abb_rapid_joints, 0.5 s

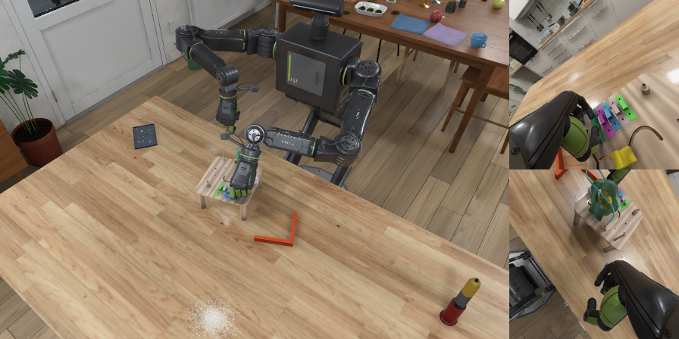R joints 102 50 -98 127 -89 82 -124, 335 -160 904, -47 -17 -86, 81 29 -50, 14, tips 17 27 107, 17 67 108, 6 43 74, -10 40 66, -21 39 59. L joints 73 18 -75 87 36 -89 77, 587 54 859, 2 -2 -100, -97 -26 -1, 6, tips 17 -32 107, 18 -60 108, 7 -45 62, -10 -43 56, -21 -42 51. Torso joints 344. Base. Camera 1256 647 1890, -55 -43 -71, -60 80 -2
T_ROB_R: MoveAbsJ [101.9,50.1,-98.4,126.6,-89.3,82.0,-123.6], vmax, fine, tool0;
T_ROB_R: g_MoveTo 13.5;
T_ROB_R: Set_thumb [17.2,26.9,106.6];
T_ROB_R: Set_index [17.1,67.4,108.1];
T_ROB_R: Set_middle [6.5,43.5,73.9];
T_ROB_R: Set_ring [-9.7,40.3,66.4];
T_ROB_R: Set_little [-21.3,39.3,59.4];
T_ROB_L: MoveAbsJ [72.8,18.4,-74.6,86.6,36.1,-88.8,77.5], vmax, fine, tool0;
T_ROB_L: g_MoveTo 5.9;
T_ROB_L: Set_thumb [17.3,-31.8,106.5];
T_ROB_L: Set_index [18.0,-60.2,108.1];
T_ROB_L: Set_middle [6.7,-45.0,62.3];
T_ROB_L: Set_ring [-9.8,-42.5,56.1];
T_ROB_L: Set_little [-21.5,-41.6,51.0];
Set_torso [343.7];
Set_base [0.0,0.0,0.0];

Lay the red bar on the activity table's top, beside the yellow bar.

T_ROB_R: g_MoveTo 13.7;
T_ROB_R: Set_thumb [17.2,26.7,106.9];
T_ROB_R: Set_index [16.9,67.4,108.1];
T_ROB_R: Set_middle [6.5,43.5,74.0];
T_ROB_R: Set_ring [-9.7,40.3,66.5];
T_ROB_R: Set_little [-21.2,39.5,59.3];
T_ROB_L: MoveAbsJ [72.5,17.3,-74.7,85.7,35.5,-90.0,79.2], vmax, fine, tool0;
T_ROB_L: g_MoveTo 0.0;
T_ROB_L: Set_thumb [17.3,-33.9,105.4];
T_ROB_L: Set_index [19.0,-54.7,105.8];
T_ROB_L: Set_middle [6.7,-45.1,62.3];
T_ROB_L: Set_ring [-9.9,-42.3,56.0];
T_ROB_L: Set_little [-21.2,-41.6,51.0];
Set_base [0.1,-0.2,0.0];
